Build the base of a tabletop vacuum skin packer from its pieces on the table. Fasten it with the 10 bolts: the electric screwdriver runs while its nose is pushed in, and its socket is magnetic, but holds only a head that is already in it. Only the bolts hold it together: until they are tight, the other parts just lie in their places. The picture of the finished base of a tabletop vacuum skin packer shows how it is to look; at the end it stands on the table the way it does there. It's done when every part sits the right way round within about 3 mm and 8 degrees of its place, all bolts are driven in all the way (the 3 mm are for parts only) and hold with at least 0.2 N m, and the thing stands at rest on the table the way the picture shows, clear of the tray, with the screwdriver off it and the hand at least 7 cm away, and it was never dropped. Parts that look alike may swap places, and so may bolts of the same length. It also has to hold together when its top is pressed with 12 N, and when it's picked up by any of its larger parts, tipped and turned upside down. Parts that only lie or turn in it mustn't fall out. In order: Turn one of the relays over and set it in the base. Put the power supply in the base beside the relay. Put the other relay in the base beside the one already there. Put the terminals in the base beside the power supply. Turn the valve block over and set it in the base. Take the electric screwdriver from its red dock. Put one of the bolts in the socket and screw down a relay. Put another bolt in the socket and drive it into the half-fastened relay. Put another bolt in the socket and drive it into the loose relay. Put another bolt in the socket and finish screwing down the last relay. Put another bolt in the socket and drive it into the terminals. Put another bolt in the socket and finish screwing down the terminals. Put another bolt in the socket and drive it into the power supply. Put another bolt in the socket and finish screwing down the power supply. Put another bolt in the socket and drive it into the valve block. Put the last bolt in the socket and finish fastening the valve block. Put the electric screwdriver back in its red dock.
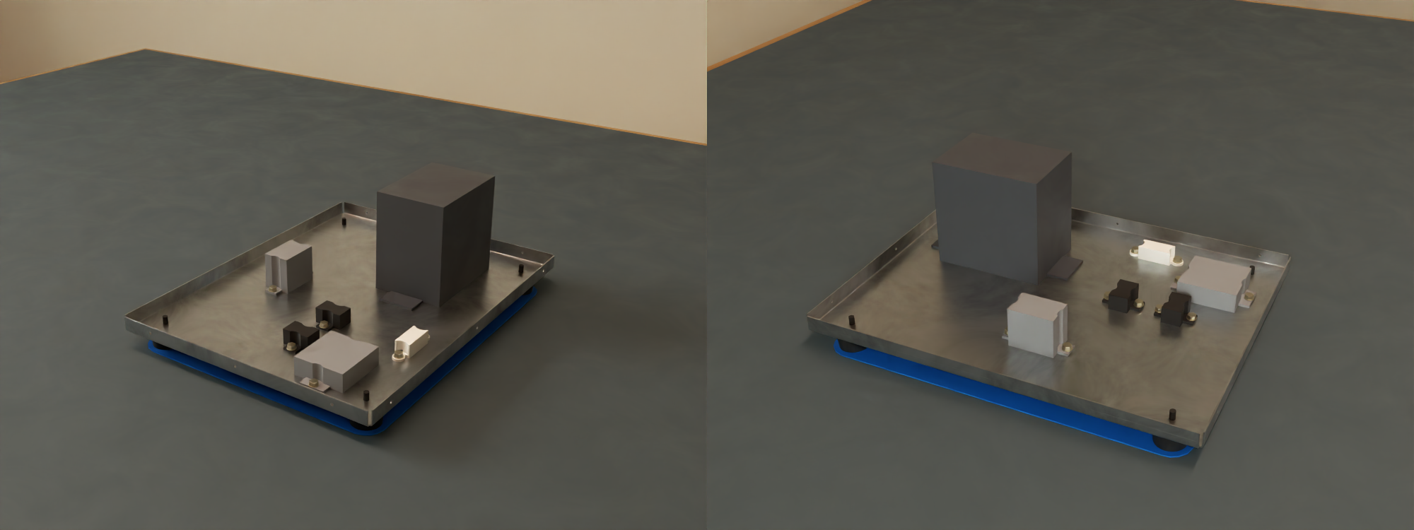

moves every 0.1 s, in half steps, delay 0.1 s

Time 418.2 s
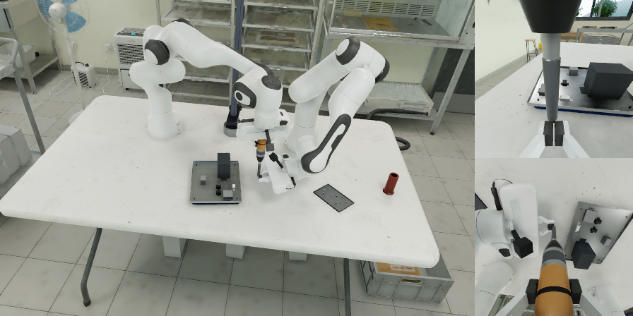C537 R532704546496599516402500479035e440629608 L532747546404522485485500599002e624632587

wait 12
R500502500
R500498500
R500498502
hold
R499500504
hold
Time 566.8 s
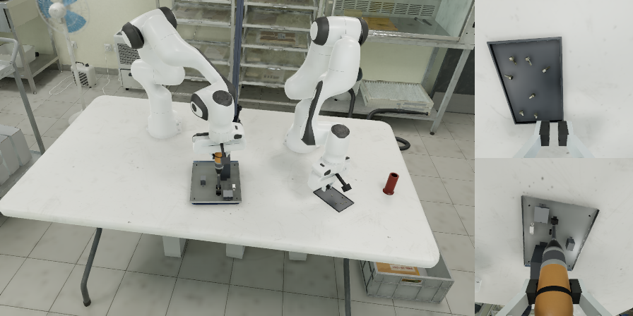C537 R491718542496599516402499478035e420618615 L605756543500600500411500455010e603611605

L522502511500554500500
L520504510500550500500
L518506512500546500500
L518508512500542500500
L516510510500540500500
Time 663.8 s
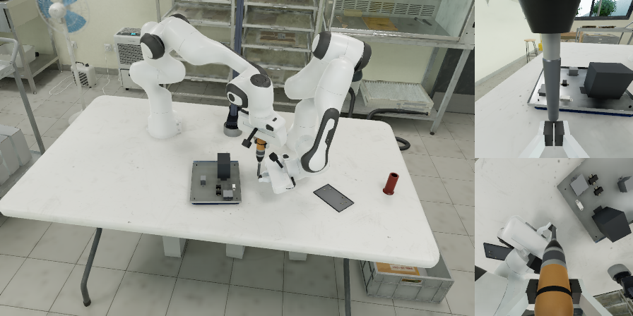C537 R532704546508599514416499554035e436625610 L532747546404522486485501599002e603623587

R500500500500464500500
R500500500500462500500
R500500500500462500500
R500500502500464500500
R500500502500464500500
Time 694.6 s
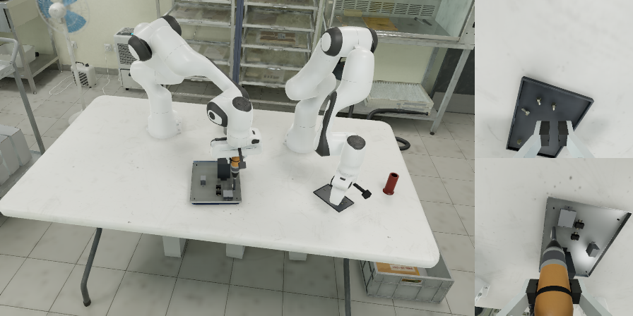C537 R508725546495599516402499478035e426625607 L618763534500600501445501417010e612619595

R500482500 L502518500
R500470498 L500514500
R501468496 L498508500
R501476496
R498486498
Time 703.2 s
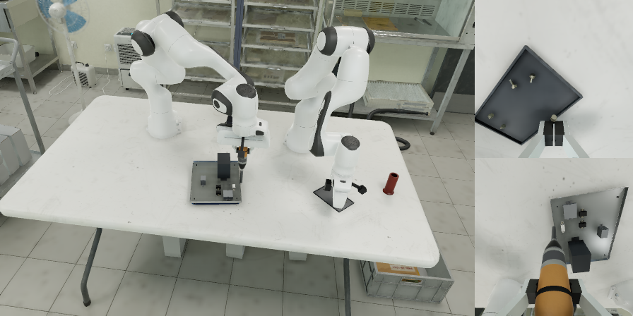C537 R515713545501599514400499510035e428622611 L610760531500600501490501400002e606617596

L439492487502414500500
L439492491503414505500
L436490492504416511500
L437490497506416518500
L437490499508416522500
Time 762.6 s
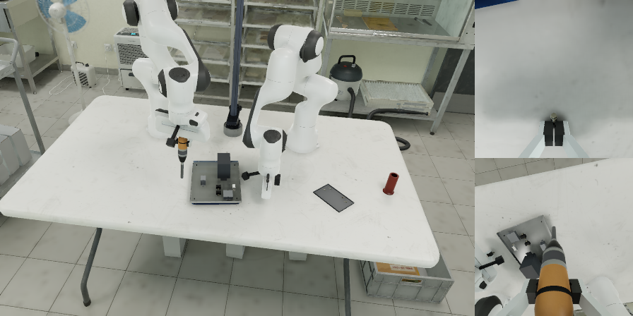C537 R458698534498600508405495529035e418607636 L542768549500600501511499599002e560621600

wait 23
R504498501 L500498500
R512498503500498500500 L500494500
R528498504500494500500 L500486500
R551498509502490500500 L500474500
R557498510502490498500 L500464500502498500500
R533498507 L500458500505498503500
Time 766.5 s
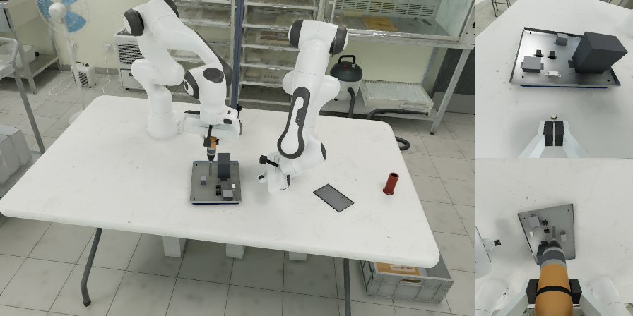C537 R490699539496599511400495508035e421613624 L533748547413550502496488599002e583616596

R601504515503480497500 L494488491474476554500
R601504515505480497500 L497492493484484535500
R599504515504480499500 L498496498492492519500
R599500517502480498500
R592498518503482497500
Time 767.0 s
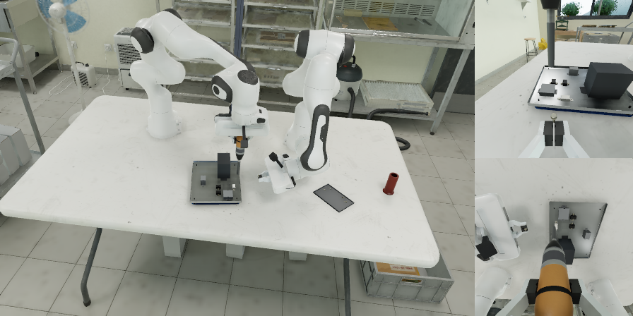C537 R517700543495599514401497488035e430622612 L532746546404523485485500599002e587621589

R585498514503484497500
R567500510503488497500
R543500507500492498500
R520498502500496498500
hold
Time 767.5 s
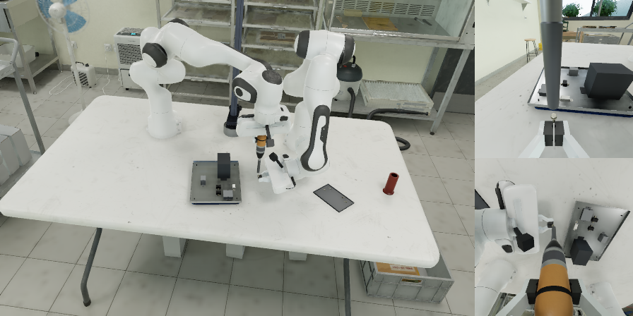C537 R532700546496599516402499478035e438630607 L532746545404523485485500599002e587621589

hold
hold
hold
L500500500
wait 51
R500500500
R498504500
R498508500
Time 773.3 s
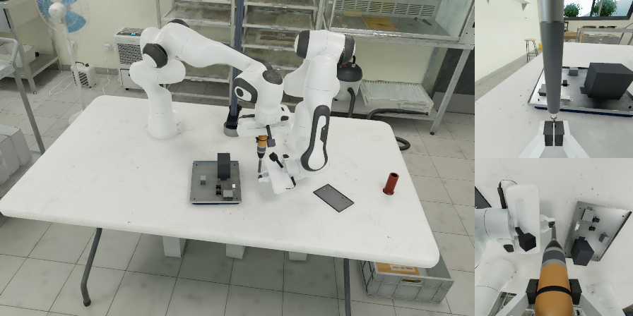C537 R532700546496599516402500478035e438629607 L532746545404523485485500599002e587621589

R498510500
R500510500
R500508500
R500506500
hold
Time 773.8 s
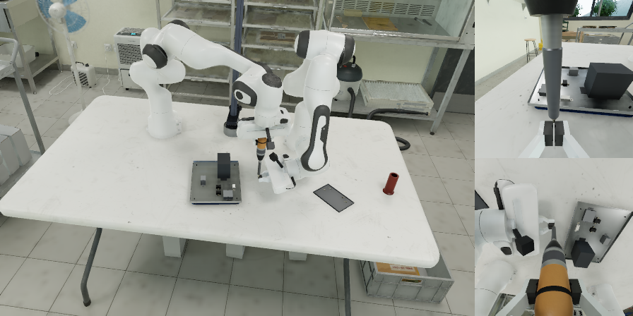C537 R532703546496599516402500478035e437630606 L532746545404523485485500599002e587621589

R500500500
R500500500
R500502500
hold
R500502500500508500500
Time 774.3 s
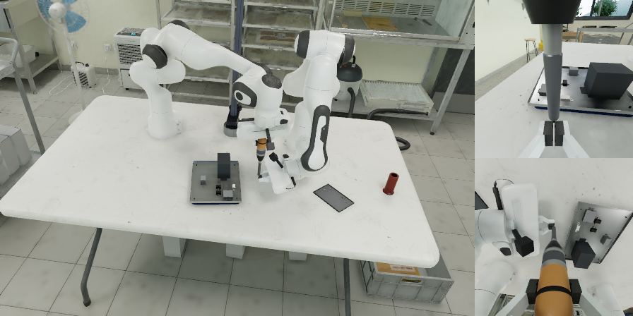C537 R532703546496599516402500478035e437630606 L532747546404523485485500599002e587621589

R500502500500522500500
R500500500500534500500
R500500500500538500500
R500500500500536500500
R500500500500536500500
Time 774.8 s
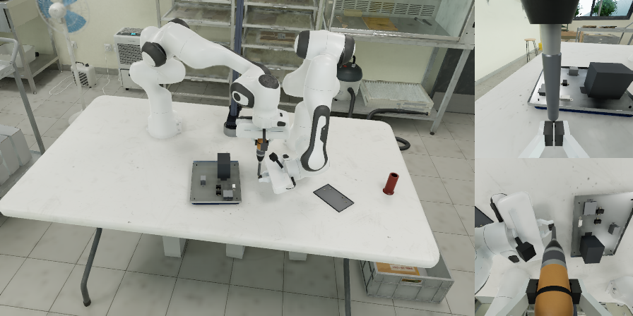C537 R532703546501599516400500508035e437628607 L532747546404523485485500599002e587621589

R500500500500538500500
R500500502500538500500
R500500500500536500500
R500498500500536500500
R500498500500536500500
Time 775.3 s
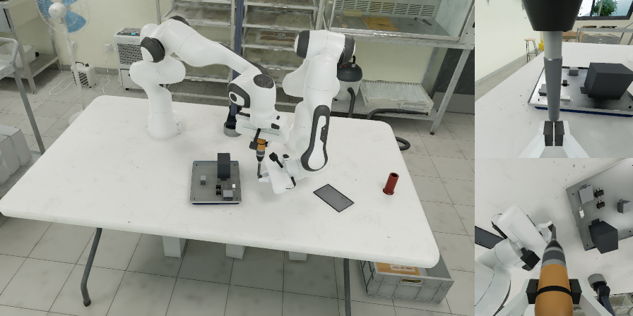C537 R532704546507599515409500542035e436626610 L532746545404523485485500599002e587621589

R502498500500538500500
R502500500500538500500
R500500500500536500500
R500500500500536500500
R500500500500536500500
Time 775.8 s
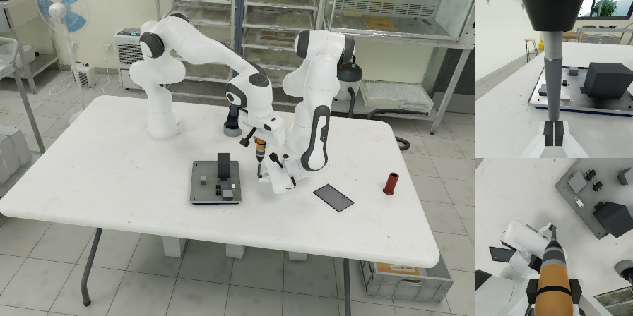C537 R532704546512599511430500572035e435623613 L532747545404523485485500599002e587621589

R500500500500530500500
hold
hold
R500500500500500500500
hold
hold
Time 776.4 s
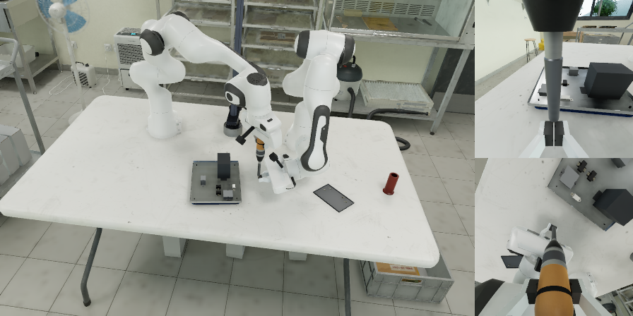C537 R532704546513599510441500580035e435622614 L532747545404523485485500599001e587621589

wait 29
R500496500
hold
hold
R500496500
hold
R500496500
hold
hold
R500494500
hold
hold
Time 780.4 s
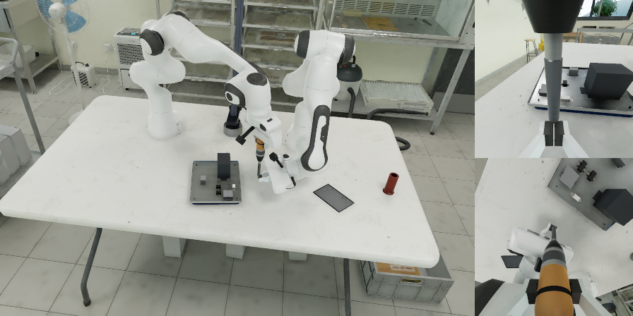C537 R532704546513599510441500580035e435622614 L532746545404522485485500599001e587621589

hold
hold
hold
L500502500500500500514
L500502500500500500512
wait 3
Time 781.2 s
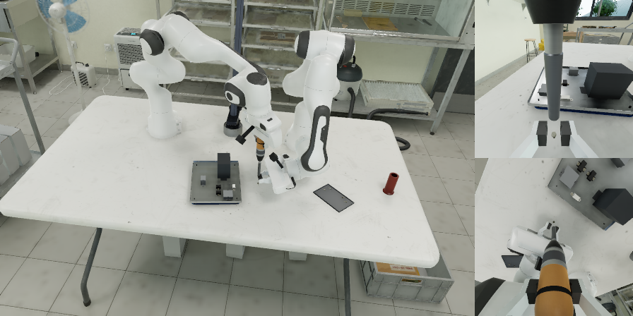C537 R532704546513599510441500580035e435622614 L532747545404522485485500599013e587621589

hold
hold
hold
hold
hold
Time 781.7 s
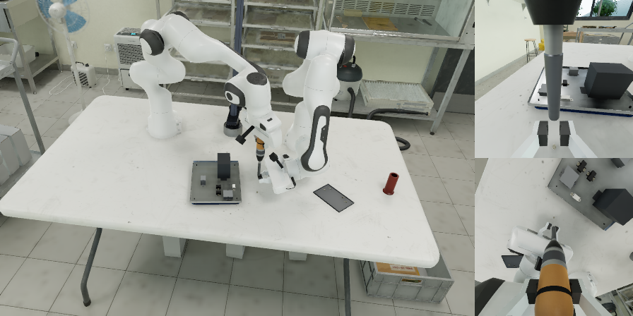C537 R532704546513599510441500580035e435622614 L532747545404522485485500599013e587621589

hold
hold
hold
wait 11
R500494500 L504498501
R498490500500498500500 L510498500
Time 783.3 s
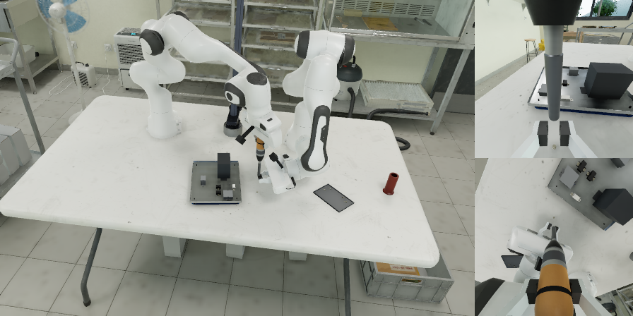C537 R532703546513599510441500580035e435622614 L532746546404522485485500599013e587621589

R493486503498490500500 L522496501500500498500
R485488505498480502500 L533494499501500494500
R471498510498462502500 L548496488501500484500
R456512513500446502500 L556502477500504471503
R450522514500438502500 L559506465493510458500
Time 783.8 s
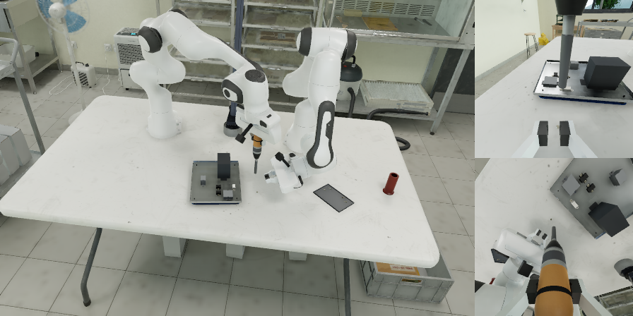C537 R526703548509599511420501560035e432620616 L542746543407534486486501599013e589617594

R450524516500434502500 L558508459484516452496
R448526515500432502500 L553508462471522453500
R446528515502432502500 L550508468463530455500
R450530516504436501500 L546508475460538459500
R458530514504442501500 L546508475457544460500
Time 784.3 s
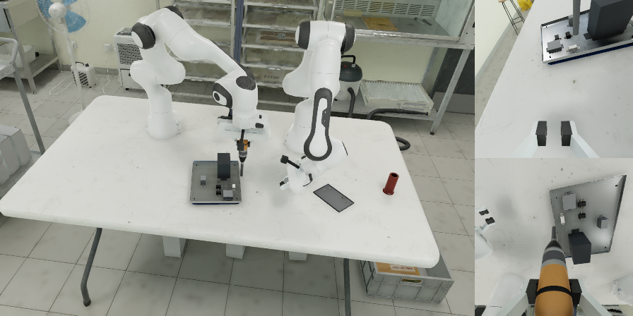C537 R512711552500599515400500501035e427617617 L557748534425566492515529595016e588614599

R469534510502458500500 L546510477459548463500
R480534508502476500500 L545508479460550465500
R489526504502490502500 L549508482462554465500
R498514502 L550508484464558466500
R502504500 L552508489467562464500
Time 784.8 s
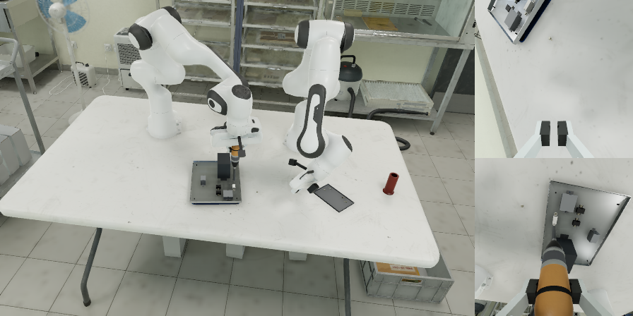C537 R507719554495599516402499479035e425618615 L570750529446584496567546559009e587614599

L553508491469564463500
L557508494473568466500
L560508496478572467500
L562510497483574466500
R500498500500498500500 L560510498485576466500
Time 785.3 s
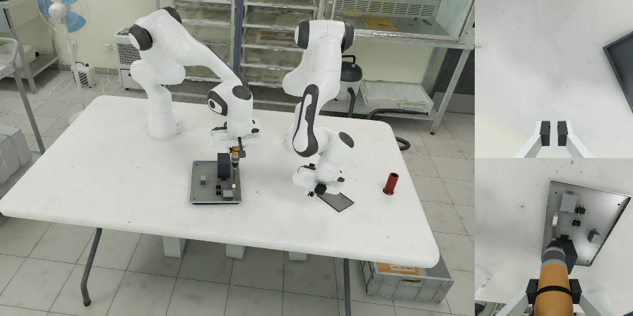C537 R507719554495599516402499479035e425618615 L586752527474597500596526493009e587614599

L561508503486580470500e495502497
L560506505489582475500
L561508509492582478500
L561508511496584483500
L558508515496584489500
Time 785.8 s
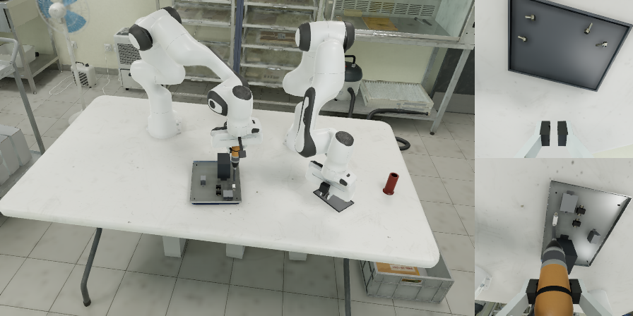C537 R507719554495599516402499478035e425618615 L603754529497600502565503424009e589614598

L557506518497584493500
L557506522498586498500
L553506521498584500500
L550510523500580500500
L544514522500570500500
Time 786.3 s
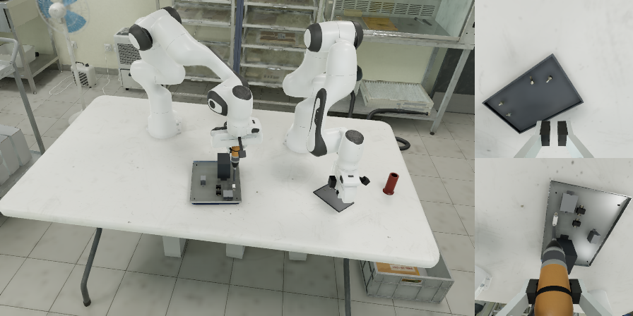C537 R507719554495599516402499478035e425618615 L617756535500600501490501400009e598614599

L532520515500550500500
L519520508500530500500
L507516504500514500500
L504510501500504500500
L500506500
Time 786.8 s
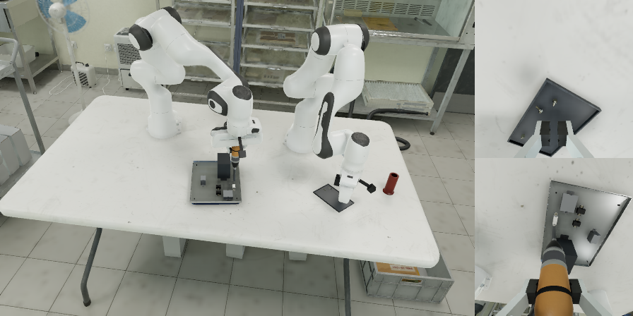C537 R507719554495599516402499478035e425618615 L622761537500600501463501407009e602616596

hold
hold
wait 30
R500500500
R498504500
R498506500
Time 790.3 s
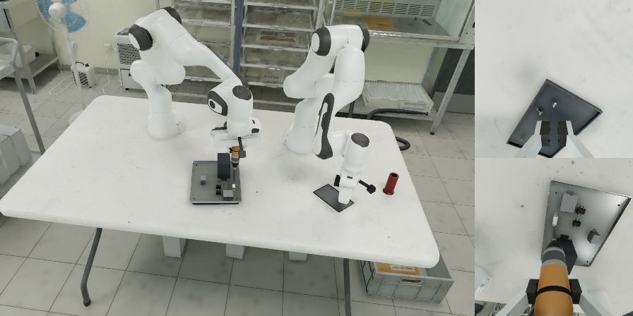C537 R507719554495599516402499478035e425619615 L622761537500600501464501407009e602617596

R500504500
R500504500
R500506500
R500506500
R500506500
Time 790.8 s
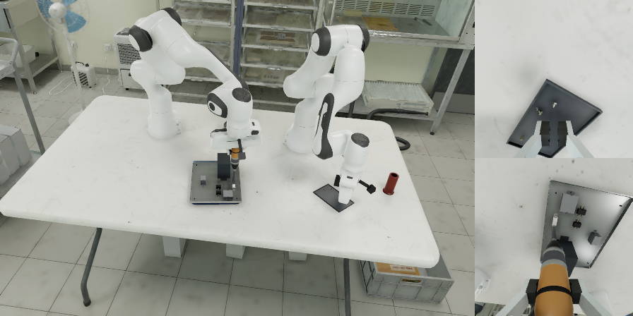C537 R507721554495599516402499478035e425619614 L622761537500600501464501407009e602617596

R500504500
R500504500
R500502500
R498502500
R500502500
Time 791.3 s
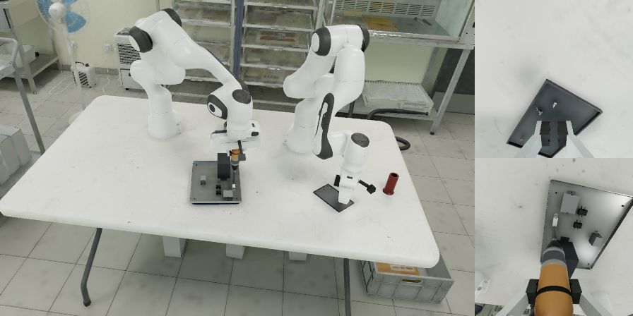C537 R507723554495599516402499478035e426620614 L622761537500600501464501407009e602617596

R500502498
R500502500
hold
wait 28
R500500498
R500504498
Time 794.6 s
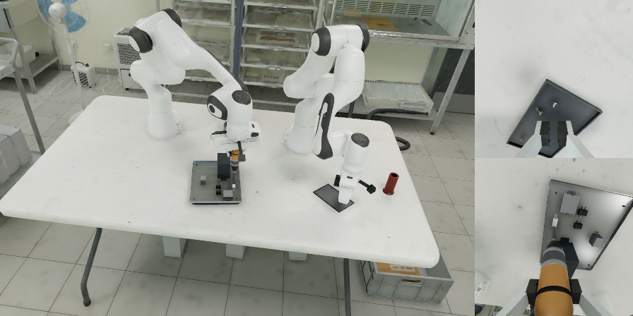C537 R507723554495599516402499478035e426620613 L622761537500600501464501407009e602617596

R500506500
R500510500
hold
hold
hold
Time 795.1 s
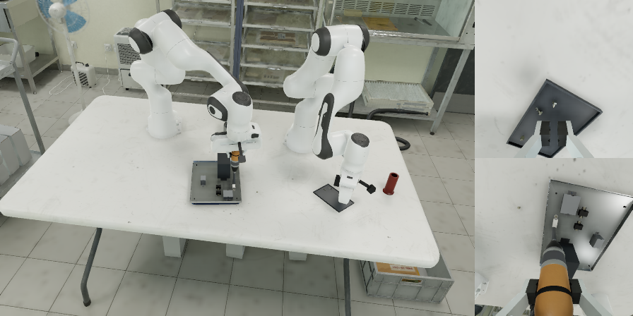C537 R507724554496599516402499478035e426621613 L622761537500600501464501407009e602617596

R496506499
R500502500498500500500
R500504500
R500504500
R500506500
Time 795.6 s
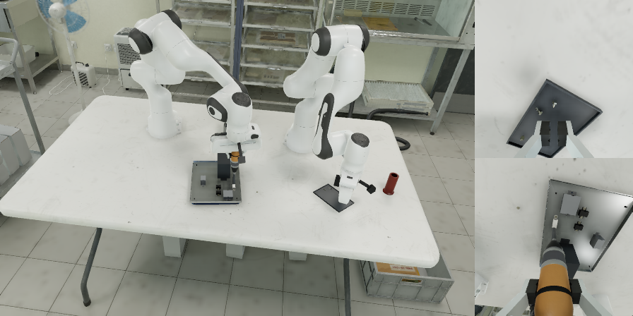C537 R507725554495599516402499478035e426621612 L622761537500600501464501407009e602617596

R500506500
R500506500
R500506500
R500506500
R500506500
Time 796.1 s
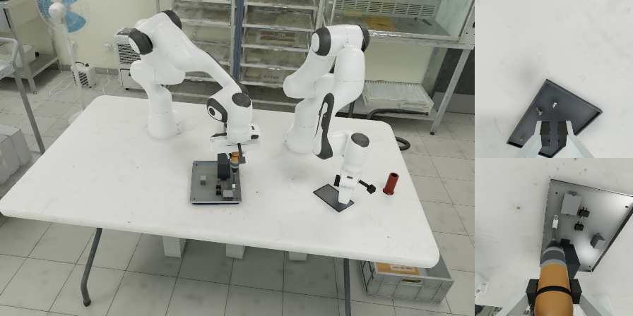C537 R507726554495599516402499478035e426621612 L622761537500600501464501407009e602617596

R498508500
hold
hold
hold
R498508500
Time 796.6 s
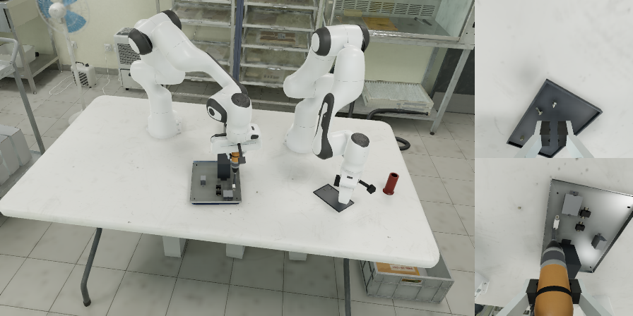C537 R508726554496599516402500478035e426621612 L622761537500600501464501407009e602617596

hold
hold
hold
hold
hold
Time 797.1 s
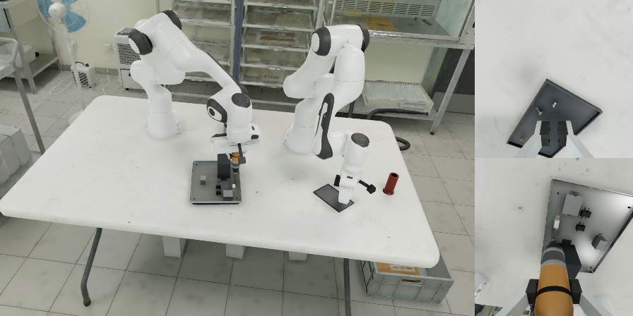C537 R508726554497599516402500478035e426621612 L622761537500600501464501407009e602617596

hold
hold
R494510499
hold
hold
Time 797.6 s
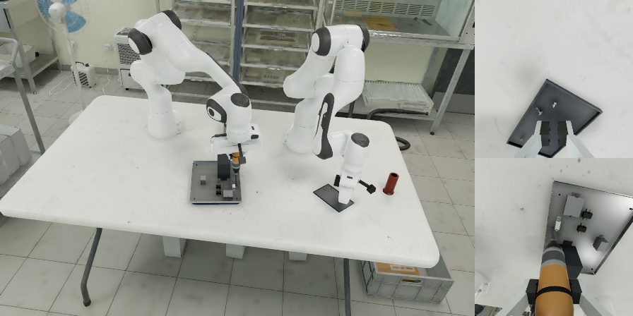C537 R508726554498599515403501478035e425621612 L622761537500600501464501407009e602617596

R494506501
hold
R494510501
R494510501
hold
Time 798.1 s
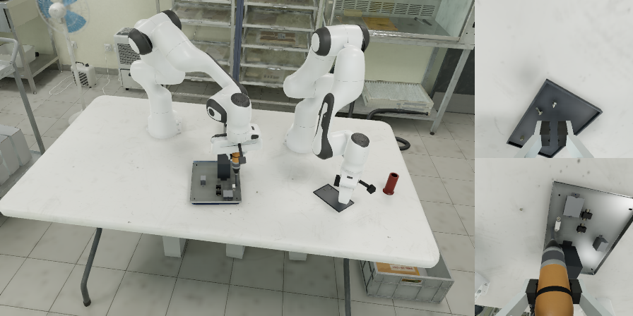C537 R508726553498599515402501478035e425621612 L622761537500600501464501407009e602617596

hold
hold
hold
hold
hold
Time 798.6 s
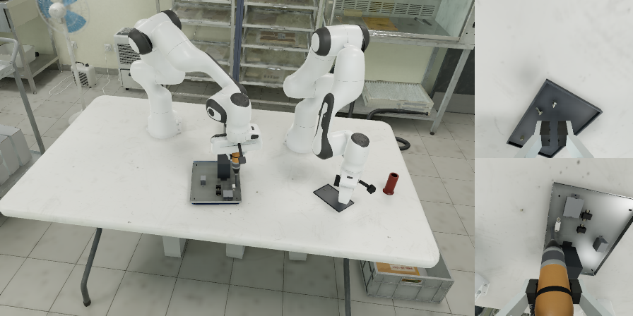C537 R508726553498599514402501478035e425621612 L622761537500600501464501407009e602617596

R493510503
hold
hold
hold
hold
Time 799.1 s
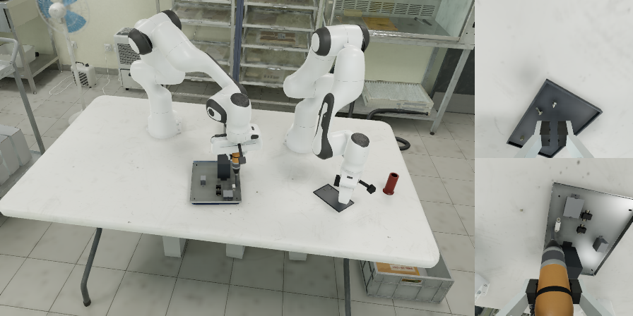C537 R508726553498599514402501478035e425621612 L622761537500600501464501407009e602617596

hold
hold
Re495510487
hold
hold
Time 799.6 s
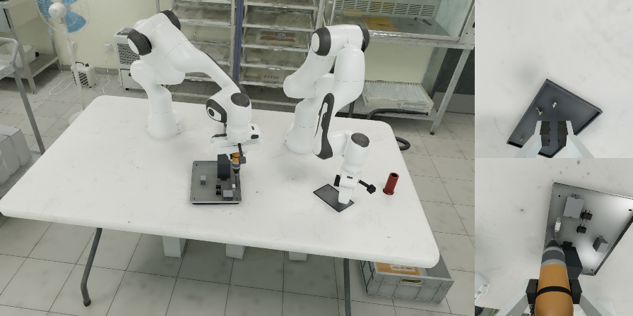C537 R508726553498599514402501478035e424622611 L622761537500600501464501407009e602617596

hold
hold
hold
hold
hold
